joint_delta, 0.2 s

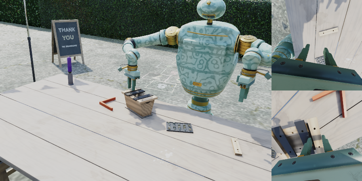R joints 57 68 -60 113 107 -107 -82, 421 -351 138, 1 0 -100, -38 -93 0, 34. L joints 80 65 -69 119 128 -121 -7, 419 308 237, 0 0 -100, 99 -17 0, 48. Torso joints 324. Base. Camera 1633 385 692, -80 -46 -38, -52 86 4

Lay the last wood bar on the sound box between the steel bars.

R505502500504506495505500 L508501499501510494504500
